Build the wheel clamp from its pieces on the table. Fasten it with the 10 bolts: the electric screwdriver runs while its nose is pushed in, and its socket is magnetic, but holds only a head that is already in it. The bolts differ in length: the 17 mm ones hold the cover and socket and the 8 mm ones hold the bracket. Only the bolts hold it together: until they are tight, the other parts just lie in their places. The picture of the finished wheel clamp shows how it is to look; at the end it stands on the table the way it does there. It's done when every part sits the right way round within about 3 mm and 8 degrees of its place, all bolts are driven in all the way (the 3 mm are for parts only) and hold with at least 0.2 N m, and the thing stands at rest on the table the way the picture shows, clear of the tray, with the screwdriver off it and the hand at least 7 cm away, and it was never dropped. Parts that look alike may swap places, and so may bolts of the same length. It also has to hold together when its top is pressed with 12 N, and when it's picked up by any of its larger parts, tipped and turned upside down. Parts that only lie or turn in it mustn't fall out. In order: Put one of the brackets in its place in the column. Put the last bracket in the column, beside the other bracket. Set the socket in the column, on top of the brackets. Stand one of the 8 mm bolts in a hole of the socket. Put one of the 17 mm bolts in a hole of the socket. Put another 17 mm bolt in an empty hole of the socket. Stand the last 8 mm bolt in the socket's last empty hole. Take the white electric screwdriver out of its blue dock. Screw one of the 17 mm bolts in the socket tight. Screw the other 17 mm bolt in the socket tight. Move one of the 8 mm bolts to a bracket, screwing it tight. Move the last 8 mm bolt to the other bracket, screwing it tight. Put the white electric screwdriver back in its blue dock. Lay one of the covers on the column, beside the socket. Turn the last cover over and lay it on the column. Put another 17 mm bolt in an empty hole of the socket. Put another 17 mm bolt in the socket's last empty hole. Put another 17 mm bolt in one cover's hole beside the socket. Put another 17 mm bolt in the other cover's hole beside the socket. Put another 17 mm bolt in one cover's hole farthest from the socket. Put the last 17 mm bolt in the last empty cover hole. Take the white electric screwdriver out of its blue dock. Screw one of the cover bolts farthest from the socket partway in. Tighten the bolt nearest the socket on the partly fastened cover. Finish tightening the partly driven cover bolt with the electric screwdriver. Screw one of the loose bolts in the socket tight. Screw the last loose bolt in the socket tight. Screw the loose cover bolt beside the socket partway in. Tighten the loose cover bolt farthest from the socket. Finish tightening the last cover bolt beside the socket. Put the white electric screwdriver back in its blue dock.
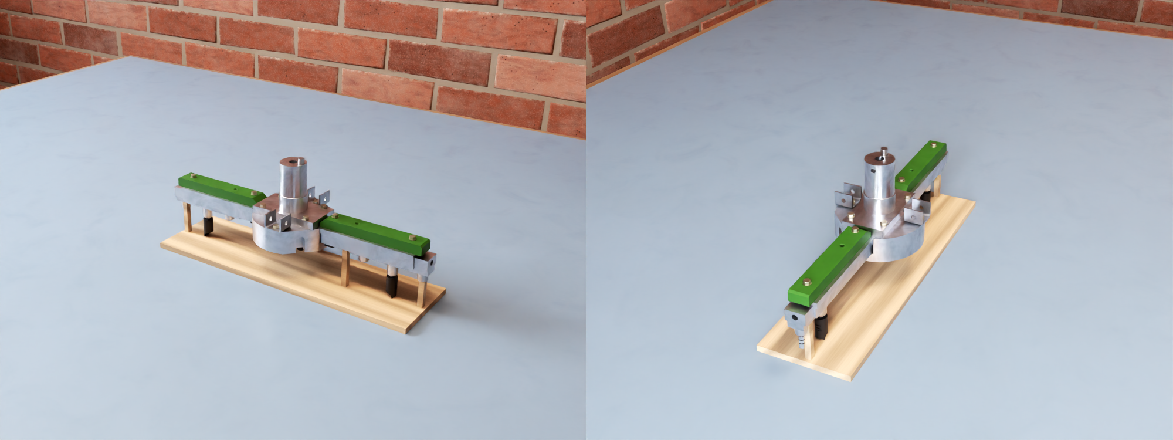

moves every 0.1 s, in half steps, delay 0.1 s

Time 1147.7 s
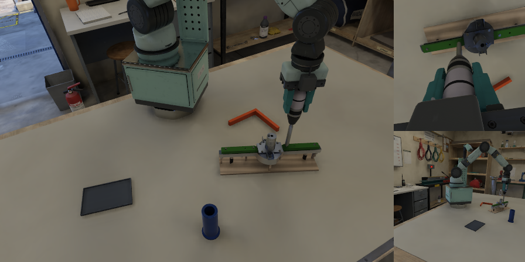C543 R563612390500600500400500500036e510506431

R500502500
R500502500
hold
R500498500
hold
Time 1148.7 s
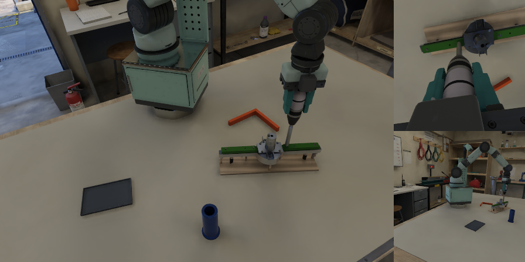C543 R563612389500600500400500500036e511506430

hold
hold
R500500500
R502504501
R502508501
R500510500
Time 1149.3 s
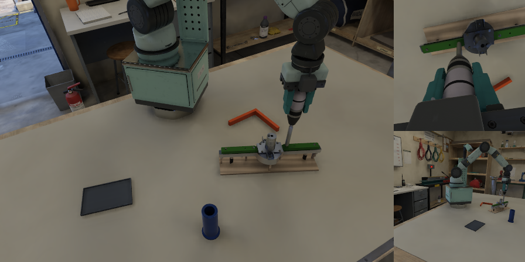C543 R563613389500600500400500500036e511507430

hold
hold
R502506501
hold
R500508500
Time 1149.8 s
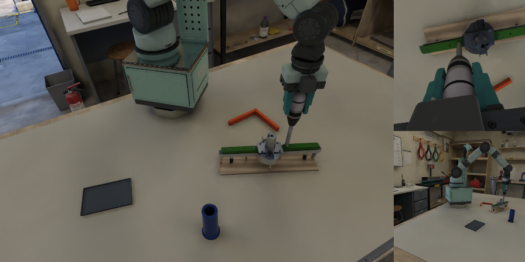C543 R563613389500600500400500500036e511507430

hold
hold
hold
R502508501
hold
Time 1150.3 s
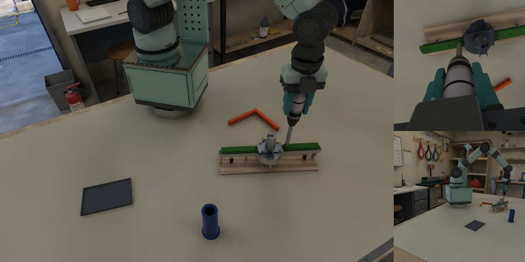C543 R563614389500600500400500500036e511507430

hold
hold
R500508500
hold
hold
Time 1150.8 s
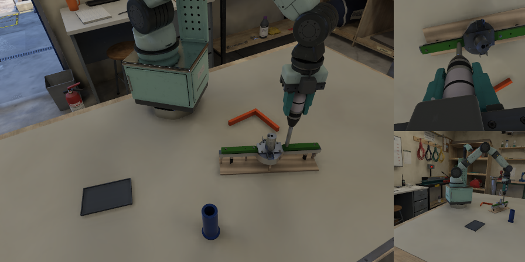C543 R563614389500600500400500500036e511507430

hold
R500508500
hold
hold
hold
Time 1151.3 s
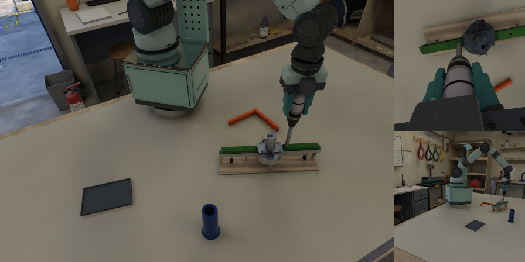C543 R563614389500600500400500500036e511507430

R502508501
hold
hold
R500508500
hold
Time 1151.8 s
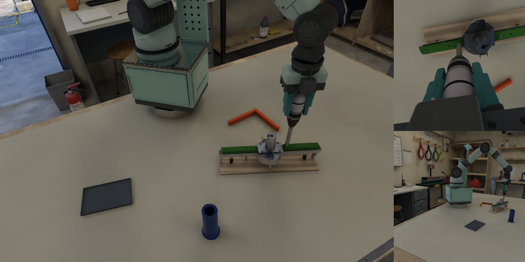C543 R563614389500600500400500500036e512508430

hold
hold
hold
R500508500
hold
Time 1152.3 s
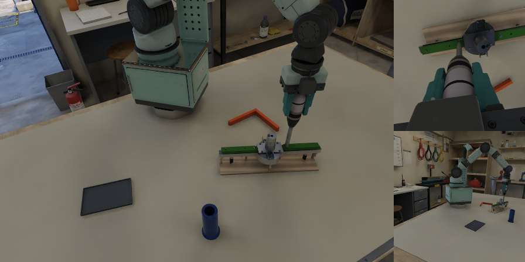C543 R563614389500600500400500500036e512508430

hold
hold
R502508501
hold
hold
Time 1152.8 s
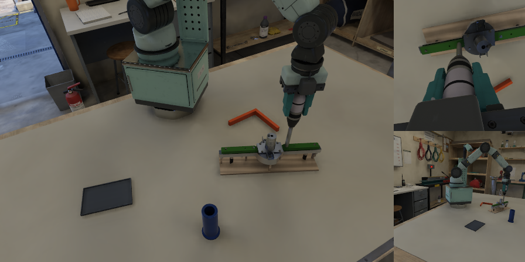C543 R563615389500600500400500500036e512508430

R500508500
hold
hold
hold
hold
hold
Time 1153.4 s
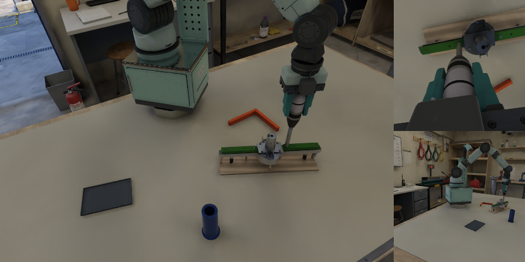C543 R563615389500600500400500500036e512508430

hold
hold
hold
hold
hold
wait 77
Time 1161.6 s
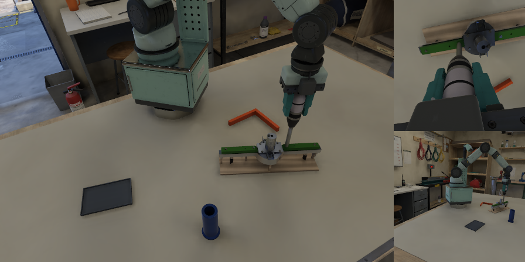C543 R563615389500600500400500500036e512508430

hold
hold
hold
hold
hold
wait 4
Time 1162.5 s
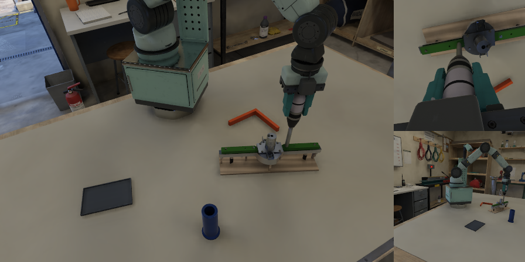C543 R563615389500600500400500500036e512508430

hold
hold
hold
hold
hold
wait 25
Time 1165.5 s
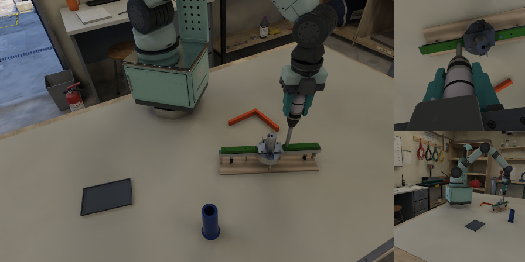C543 R563615389500600500400500500036e512508430

hold
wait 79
R499502502
R499498502
R501494503
R500490500
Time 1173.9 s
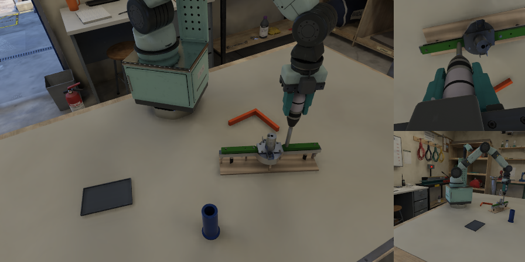C543 R563614389500600499400500500036e511507430

R497486498
R493482493
R485484480500504500500
R475484469500508500500
R461482457500512500500
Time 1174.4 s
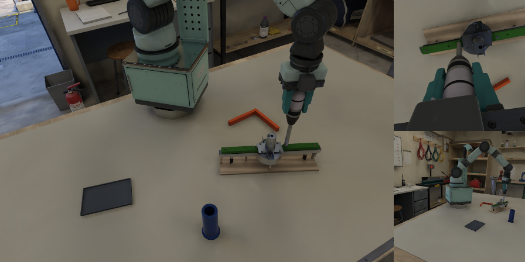C543 R561611388500600500400500501036e509506430

R449482447500516500500
R440482438500518500500
R433484431500520500500
R429484426500522500500
R431484427500520500500
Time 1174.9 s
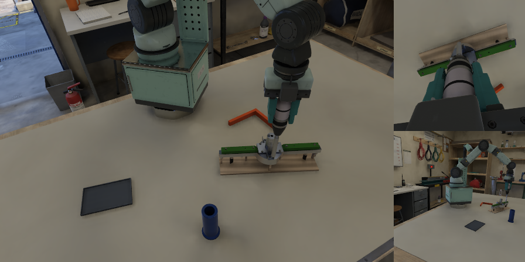C543 R547607372500600500401500516036e502505425

R429482426499520502500
R427482429499520502500
R425482433500520500500
R427486437500520500500
R426488438498520499500
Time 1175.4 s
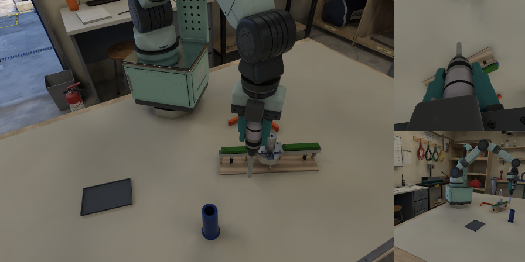C543 R528602352500600500406500535036e494507417

R426488438498520499500
R430490443499518502500
R437496453501516503500
R453500466500512500500
R466504475500508500500
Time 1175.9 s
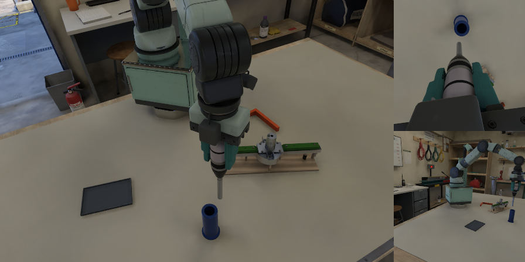C543 R508600336499600500414500551036e486511409

R481506485
R493508496500502500500
hold
R500500500
hold
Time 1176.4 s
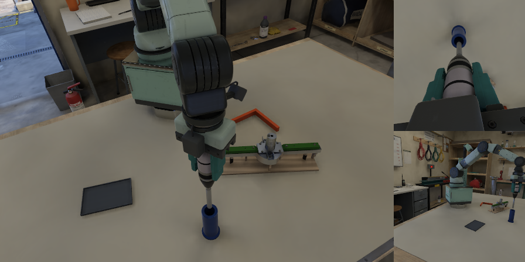C543 R503602333500600500416500555036e485514406

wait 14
R500504500
R500510500
R500522500
R500534500
R499546502
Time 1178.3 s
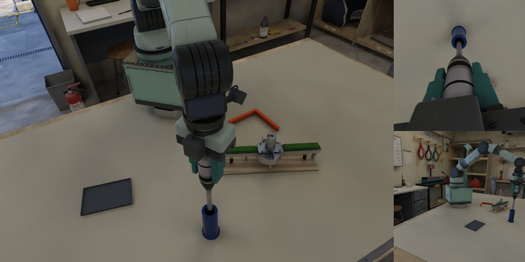C543 R504605333500600500416500555036e485515406

R500554500
R500554500
R500546500
R499536502
R499530502
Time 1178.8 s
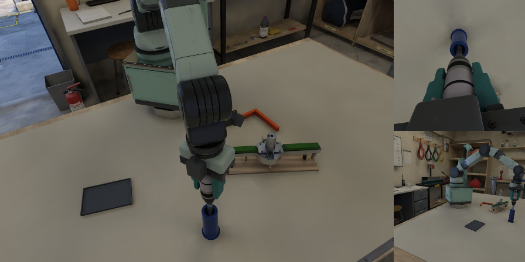C543 R504619333500600500416500555036e486520402

R500522500
R500518500
R500516500
R500514500
R500512500
